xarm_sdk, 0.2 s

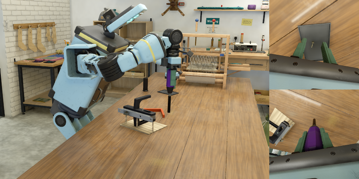R 531 -350 326, 0 0 -100, 50 -87 0, 34. L 402 682 51, 0 -2 -100, -73 -68 2, 42. Base. Camera 716 -1731 637, -24 94 -24, 97 25 1
right.set_servo_cartesian([531.3, -350.4, 326.1, 179.9, 0.0, 29.9])
right.set_gripper_position(260)
left.set_servo_cartesian([401.5, 681.8, 50.6, 178.9, -0.9, -46.9])
left.set_gripper_position(327)
base.move(0.0, 0.0, 0.0)

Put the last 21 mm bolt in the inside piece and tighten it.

right.set_servo_cartesian([531.0, -350.4, 327.3, 179.9, 0.0, 29.9])
right.set_gripper_position(0)
left.set_servo_cartesian([397.9, 686.8, 44.6, 179.5, 0.0, -46.4])
base.move(-0.2, 0.2, 0.0)
